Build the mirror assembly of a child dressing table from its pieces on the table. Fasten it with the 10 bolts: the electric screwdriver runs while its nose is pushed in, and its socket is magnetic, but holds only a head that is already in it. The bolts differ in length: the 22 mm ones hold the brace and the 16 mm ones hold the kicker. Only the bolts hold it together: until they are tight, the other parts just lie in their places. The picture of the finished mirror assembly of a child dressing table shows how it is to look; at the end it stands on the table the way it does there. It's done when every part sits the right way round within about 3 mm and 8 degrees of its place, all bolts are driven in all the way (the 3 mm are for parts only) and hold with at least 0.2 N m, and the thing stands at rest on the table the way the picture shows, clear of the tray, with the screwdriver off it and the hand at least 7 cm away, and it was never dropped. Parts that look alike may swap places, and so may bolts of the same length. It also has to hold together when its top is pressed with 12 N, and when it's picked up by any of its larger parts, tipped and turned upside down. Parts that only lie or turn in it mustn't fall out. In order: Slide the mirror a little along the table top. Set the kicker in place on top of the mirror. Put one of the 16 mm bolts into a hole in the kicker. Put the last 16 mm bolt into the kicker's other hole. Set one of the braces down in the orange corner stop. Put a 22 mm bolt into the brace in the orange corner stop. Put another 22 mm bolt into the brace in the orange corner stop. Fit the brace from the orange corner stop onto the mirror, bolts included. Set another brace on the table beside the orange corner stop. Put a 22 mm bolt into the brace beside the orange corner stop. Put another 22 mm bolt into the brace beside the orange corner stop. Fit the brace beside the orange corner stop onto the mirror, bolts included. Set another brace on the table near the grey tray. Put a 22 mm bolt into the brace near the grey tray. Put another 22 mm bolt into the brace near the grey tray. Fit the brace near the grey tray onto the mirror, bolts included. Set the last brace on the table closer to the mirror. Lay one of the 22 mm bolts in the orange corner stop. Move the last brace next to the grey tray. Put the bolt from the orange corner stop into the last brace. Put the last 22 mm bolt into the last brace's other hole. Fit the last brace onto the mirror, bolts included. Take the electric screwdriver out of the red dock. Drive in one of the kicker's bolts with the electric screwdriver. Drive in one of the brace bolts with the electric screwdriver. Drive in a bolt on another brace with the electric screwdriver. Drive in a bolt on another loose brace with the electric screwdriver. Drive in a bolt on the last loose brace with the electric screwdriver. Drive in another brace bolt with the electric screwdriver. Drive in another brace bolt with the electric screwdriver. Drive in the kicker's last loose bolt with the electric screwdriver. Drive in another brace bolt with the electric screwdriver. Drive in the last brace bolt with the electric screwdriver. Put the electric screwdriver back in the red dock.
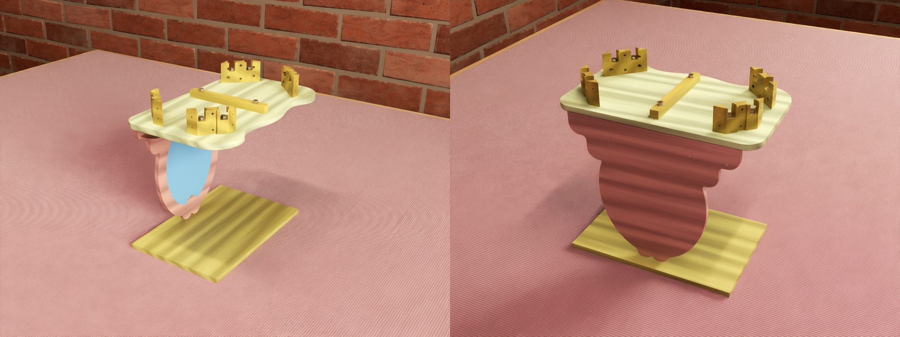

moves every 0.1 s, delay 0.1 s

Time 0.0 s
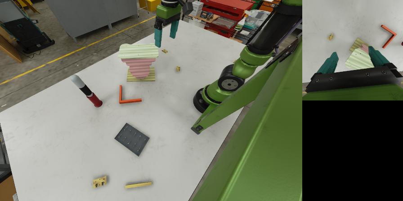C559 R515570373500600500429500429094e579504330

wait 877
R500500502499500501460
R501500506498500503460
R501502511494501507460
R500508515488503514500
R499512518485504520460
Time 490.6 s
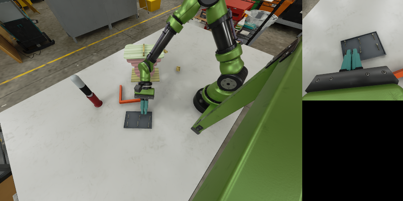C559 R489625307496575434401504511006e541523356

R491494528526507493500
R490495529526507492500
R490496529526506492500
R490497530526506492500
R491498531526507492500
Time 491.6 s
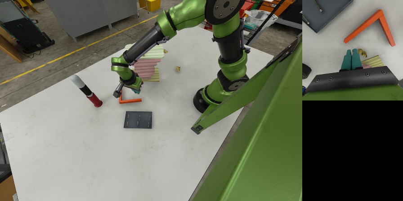C559 R479621338517596524409506541006e534522325

R495504521519504495500
R496509514512503496500e485517494
R498513508506502498500
R499512503
R500510500
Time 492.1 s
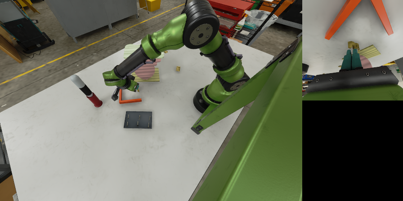C559 R477624348527583548413500549006e525531319

hold
hold
hold
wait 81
R500502500
R500503500
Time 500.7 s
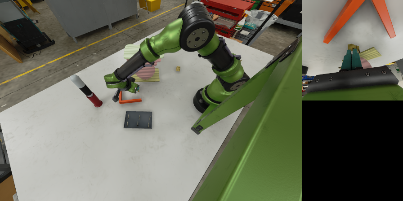C559 R477626348527583548413500549006e524532319

R500503500
R500503499
hold
R500502500
hold
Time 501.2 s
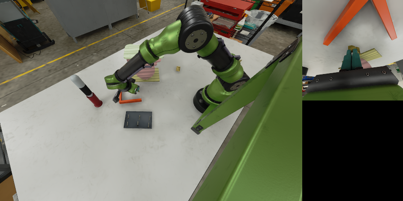C559 R477628348527583548413500549006e523533319

hold
hold
R500500500
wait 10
R500500500500500500504
hold
hold
hold
hold
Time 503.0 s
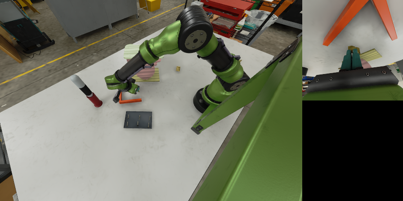C559 R477628348527583548413500549010e523533319

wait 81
R500500500500500500512
R500497499
R499493498
R498490498496495500500
R498490498492489501500
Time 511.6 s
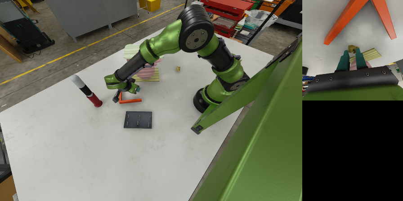C559 R476627348527583548413500549022e524533319

R499491501488484502500
R499492504485481502500
R500493506483479501500
R501494507483478501500
R501497508483478502500
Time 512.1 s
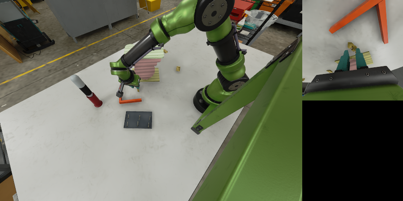C559 R476622349512593534402506519022e532523327

R502500509483478502500
R502502508484479502500
R501504505486481502500
R501508502489486501500
R501511500493491501500
